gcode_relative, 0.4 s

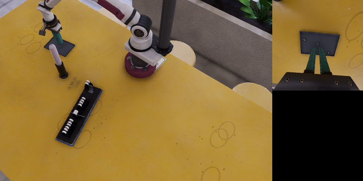R 167 -440 798, -6 0 -100, 18 -98 -1, 11. Camera 673 495 1875, -41 -32 -85, -62 79 0

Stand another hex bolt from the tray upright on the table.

G91 G1 X8.2 Y1.3 Z-6.3 A0.0 B0.0 C1.5 S11.2
